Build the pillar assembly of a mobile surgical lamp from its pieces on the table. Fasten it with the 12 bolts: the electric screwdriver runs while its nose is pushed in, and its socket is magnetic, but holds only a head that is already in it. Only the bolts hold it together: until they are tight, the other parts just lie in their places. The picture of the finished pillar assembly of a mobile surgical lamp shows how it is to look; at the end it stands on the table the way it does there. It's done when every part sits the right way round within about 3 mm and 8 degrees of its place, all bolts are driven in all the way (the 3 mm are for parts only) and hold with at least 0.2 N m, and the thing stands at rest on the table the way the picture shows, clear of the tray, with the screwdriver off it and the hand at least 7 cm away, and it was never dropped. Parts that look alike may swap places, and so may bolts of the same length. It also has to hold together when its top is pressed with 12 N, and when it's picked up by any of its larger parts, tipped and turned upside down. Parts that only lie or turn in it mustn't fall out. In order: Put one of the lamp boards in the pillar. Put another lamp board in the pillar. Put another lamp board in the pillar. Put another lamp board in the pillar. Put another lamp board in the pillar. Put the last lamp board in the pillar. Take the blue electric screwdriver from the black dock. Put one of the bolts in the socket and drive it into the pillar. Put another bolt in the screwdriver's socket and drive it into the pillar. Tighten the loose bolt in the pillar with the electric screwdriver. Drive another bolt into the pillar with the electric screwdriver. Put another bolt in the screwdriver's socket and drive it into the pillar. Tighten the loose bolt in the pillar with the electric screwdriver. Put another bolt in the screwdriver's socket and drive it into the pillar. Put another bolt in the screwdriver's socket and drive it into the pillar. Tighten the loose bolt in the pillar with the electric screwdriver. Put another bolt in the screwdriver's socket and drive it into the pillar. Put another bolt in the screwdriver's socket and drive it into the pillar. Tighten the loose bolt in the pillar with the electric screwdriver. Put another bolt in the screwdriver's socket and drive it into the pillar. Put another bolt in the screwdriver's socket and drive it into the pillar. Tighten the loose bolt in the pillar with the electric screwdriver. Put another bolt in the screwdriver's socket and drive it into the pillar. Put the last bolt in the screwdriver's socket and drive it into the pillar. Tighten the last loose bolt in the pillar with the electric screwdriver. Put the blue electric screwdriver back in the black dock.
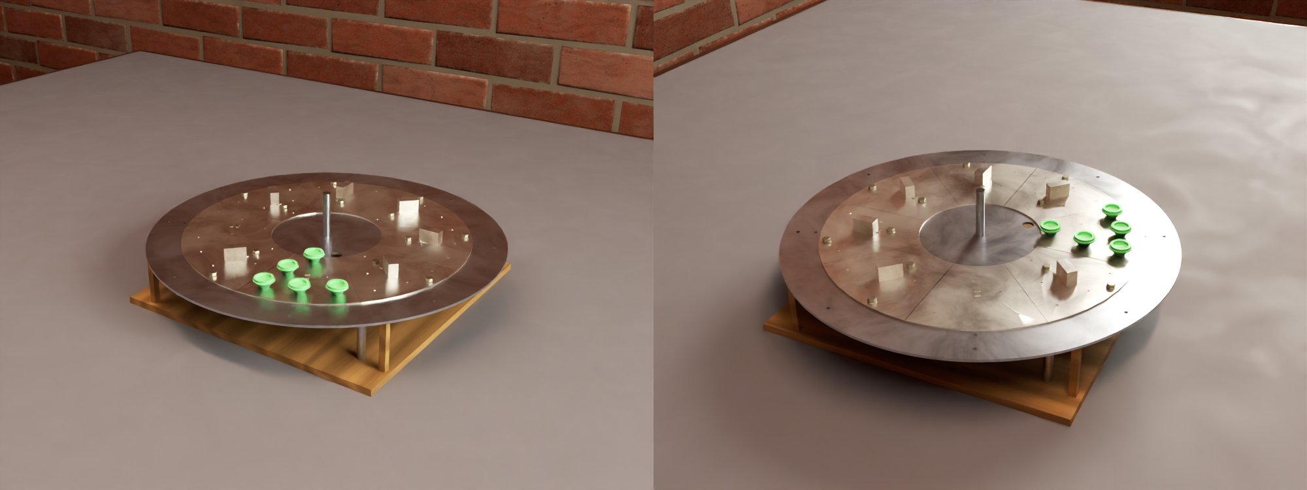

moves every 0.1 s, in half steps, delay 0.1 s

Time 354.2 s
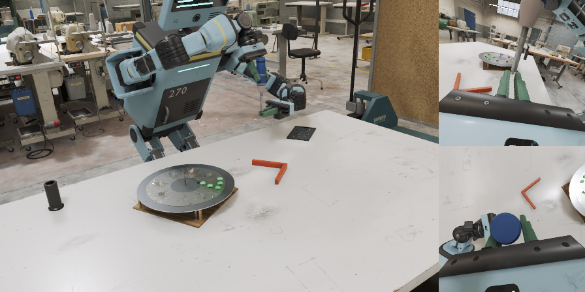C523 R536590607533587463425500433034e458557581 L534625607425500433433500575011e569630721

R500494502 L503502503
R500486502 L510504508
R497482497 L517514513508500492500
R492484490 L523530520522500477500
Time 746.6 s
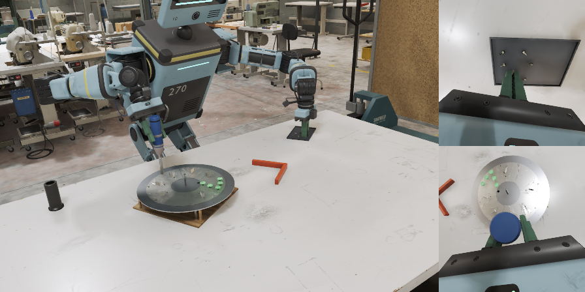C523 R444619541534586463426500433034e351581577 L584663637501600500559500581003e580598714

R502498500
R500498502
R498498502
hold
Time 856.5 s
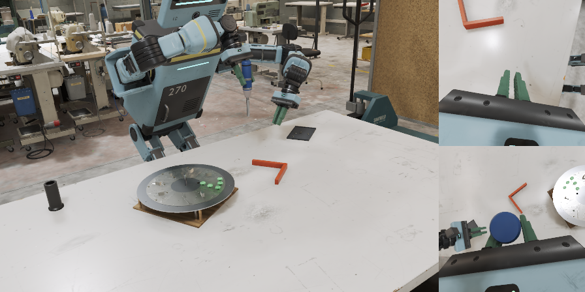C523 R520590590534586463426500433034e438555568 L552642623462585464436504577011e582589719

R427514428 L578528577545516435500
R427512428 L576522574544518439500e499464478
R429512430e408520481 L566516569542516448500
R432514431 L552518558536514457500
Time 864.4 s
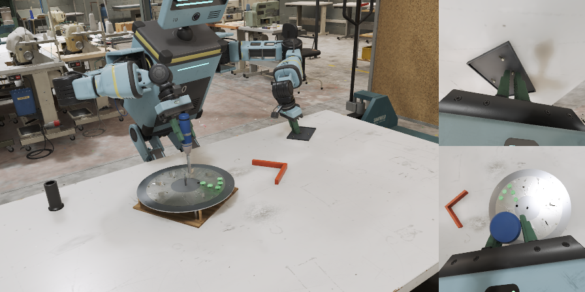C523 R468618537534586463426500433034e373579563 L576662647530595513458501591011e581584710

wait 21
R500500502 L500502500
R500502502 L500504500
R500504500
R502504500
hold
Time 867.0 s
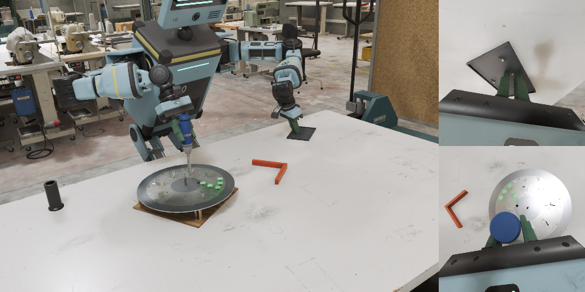C523 R468619537534586463426500433034e373579563 L576662647530595513458501591011e581584710

R500500502
R498500502e498492500
R498500502
hold
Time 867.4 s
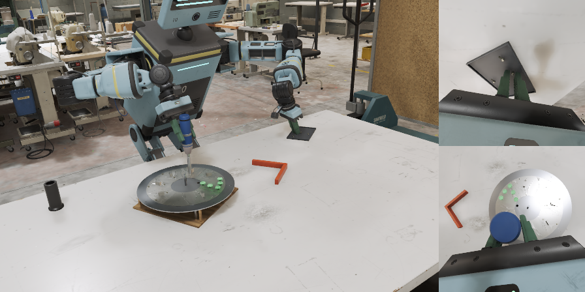C523 R468619538534586462426500433034e373579563 L576662647530594513458501591011e581584710

R498500500
R498500498
hold
R500500498
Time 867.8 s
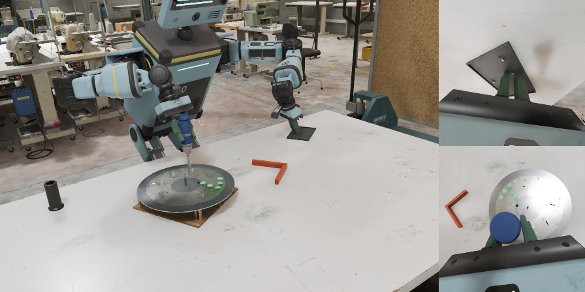C523 R468619538534586463426500433034e373578563 L576662647530595513458501591011e581584710

R502500498
R502502500
hold
R500500502
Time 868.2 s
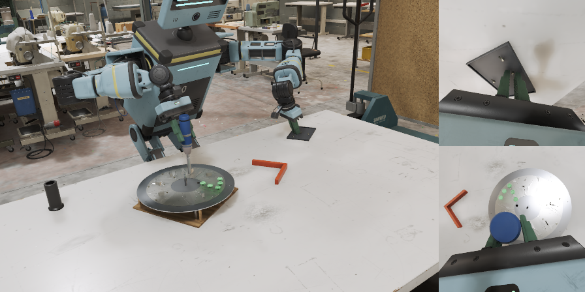C523 R468619537533587463426500433034e373578563 L576662647530595513458501591011e581584710

hold
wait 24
L500502500500500500496
R500504500
R500506500
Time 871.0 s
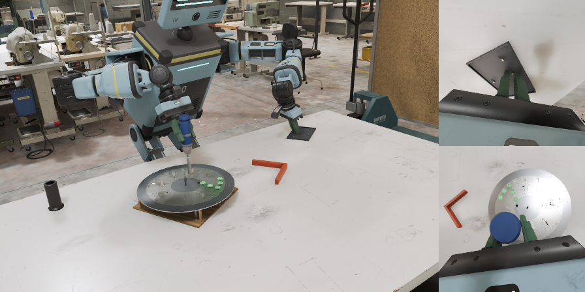C523 R468619538534586462426500433034e373578563 L576662647530594513458501591010e581584710

R500510500
R500510500
R500510500
hold
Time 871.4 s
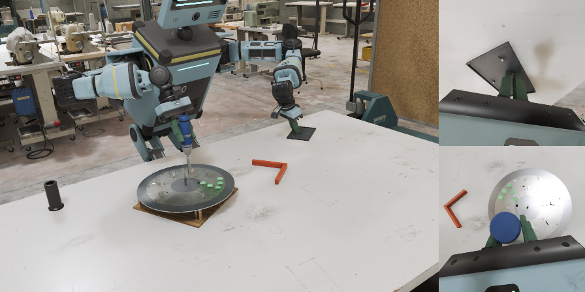C523 R468619538534586462426500433034e373579563 L576662647530594513458501591007e581584710

hold
hold
hold
hold
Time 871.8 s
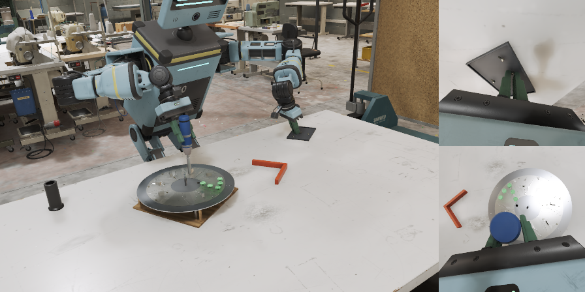C523 R468620538534586462426500433034e373579563 L576662647530594513458501591007e581584710

hold
hold
R500508500
hold
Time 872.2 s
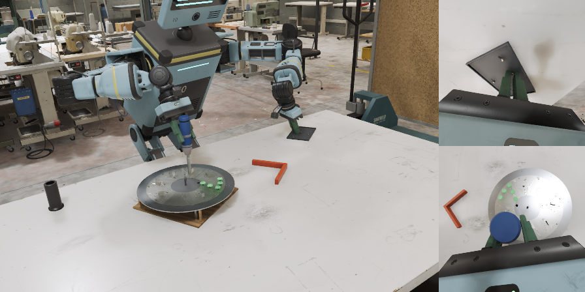C523 R468620538534586462426500433034e373579563 L576662647530594513458501591007e581584710

hold
R500508500
hold
hold
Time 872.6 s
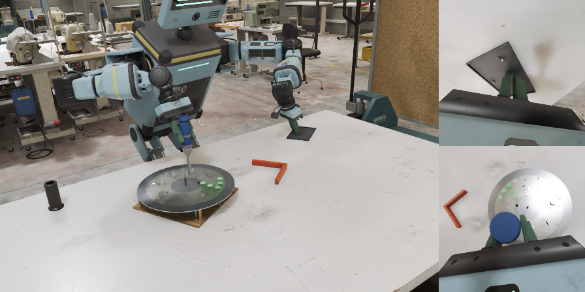C523 R468620538534586462426500433034e373579563 L576662647530594513458501591007e581584710

hold
R500508498
hold
hold
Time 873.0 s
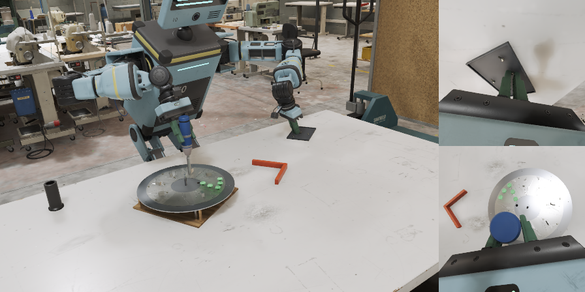C523 R468620538534586462426500433034e373579563 L576662647530594513458501591007e581584710

R500508500
hold
hold
R502510500
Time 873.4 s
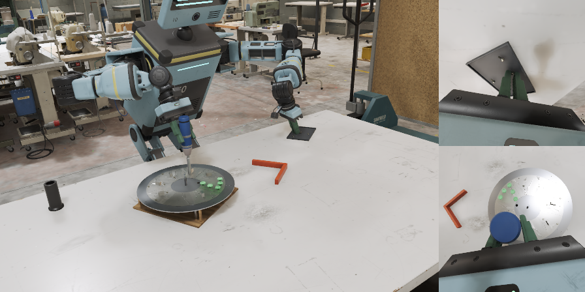C523 R468620538534586462426500433034e373579563 L576662647530594513458501591007e581584710

hold
R500508500
hold
hold
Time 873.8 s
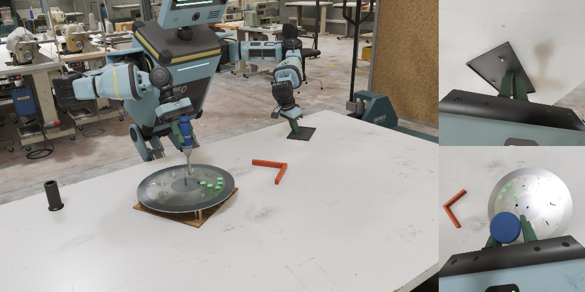C523 R468620538534586462426500433034e373579563 L576662647530594513458501591007e581584710

hold
hold
R500504498
R500502498
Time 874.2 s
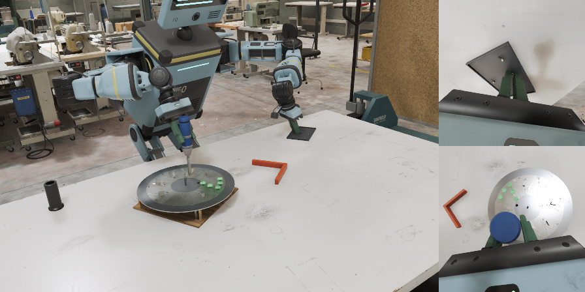C523 R468620538534586462426500433034e373579563 L576662647530594513458501591007e581584710

R500500500
R500500500
hold
hold
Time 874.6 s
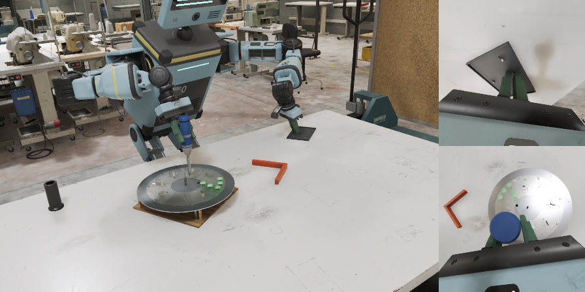C523 R468620538534586462426500433034e373579563 L576662647530594513458501591007e581584710

hold
hold
hold
hold
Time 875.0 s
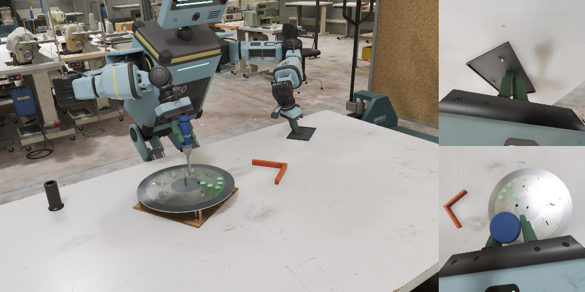C523 R468620538534586462426500433034e373579563 L576662647530594513458501591007e581584710

hold
hold
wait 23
R500500500 L500498500
R500498500 L500494498
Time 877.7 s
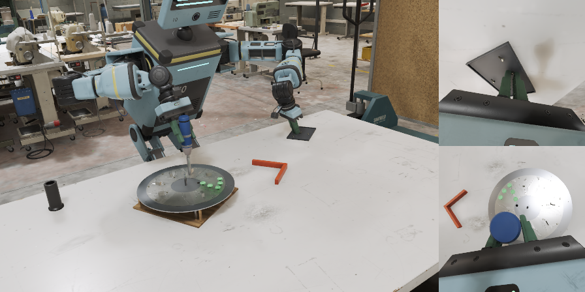C523 R468620538534586462426500433034e373579563 L576662647530594513458501591007e581584710

R500494498 L497490495
R500492498 L493490487
R500488500 L490496484
R498484502 L491502486
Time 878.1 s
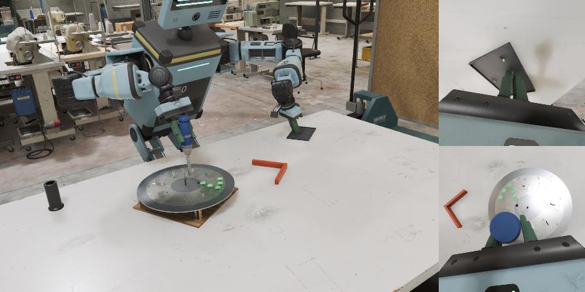C523 R468620537534587463426501433034e373579563 L576661646530595513458501591007e581583709

R498482502 L494508491
R500474502 L497510497
R499470513 L500508500500500500507
R492478537
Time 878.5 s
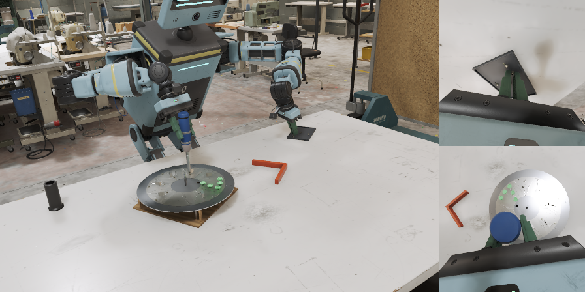C523 R468616538534586463426500433034e373578563 L574662644530594513458501591007e580584706

R489492552
R488498550
R492506537
R496514521
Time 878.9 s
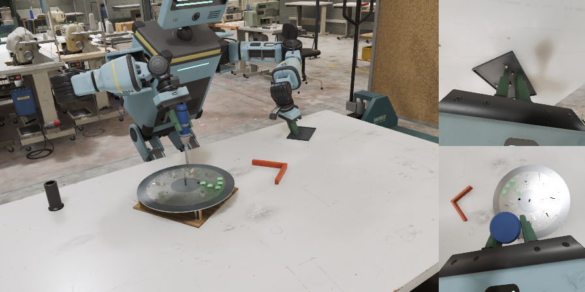C523 R466613547534586463426500433034e371577564 L574662644530594513458501591014e580584706

R500520508
R501518504
R500510500
R500502500
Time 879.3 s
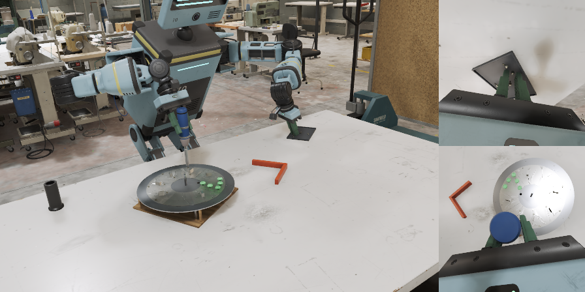C523 R466617550534586463426500433034e371578564 L574662644530594513458501591014e580584706

hold
hold
hold
hold
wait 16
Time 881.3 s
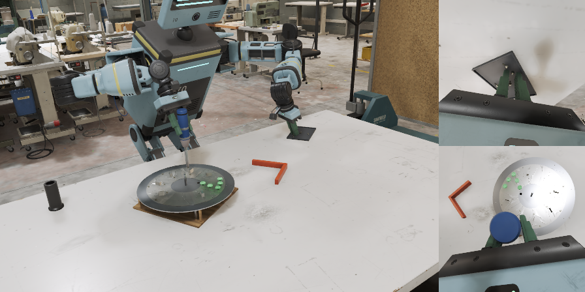C523 R466618550534586463426500433034e371579564 L574662644530594513458501591014e580584706

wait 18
R500500502 L500494500
R500502502 L500484500500500500503
R500504502 L500474500496500509503
R500504500 L502470502492500518493
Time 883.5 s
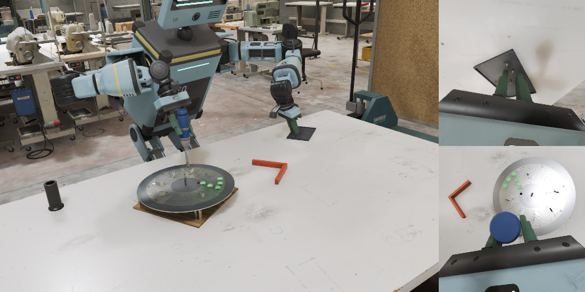C523 R466618550534586463426500433034e371579564 L574660644529595513458501591017e580584706

R502502502 L505478503486500530500
R502500502 L507490503482500539500
R501500504 L507506503485500532500
R499502504 L505516503492500518500
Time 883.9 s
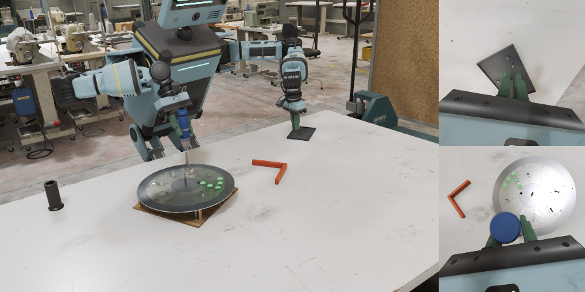C523 R466619550533587462426500433034e371579564 L575656644507600502458501591009e582583716

R496502501 L500518502496500509500
L500516500
R498500498
R500500498
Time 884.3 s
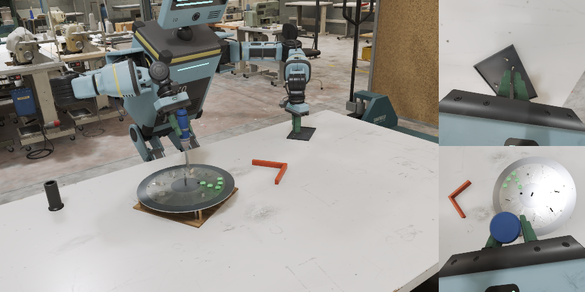C523 R465619550534586462426500433034e370579564 L576660645500600499458501591009e582586720

R502500498 L500500500
hold
R502500500
R500500502
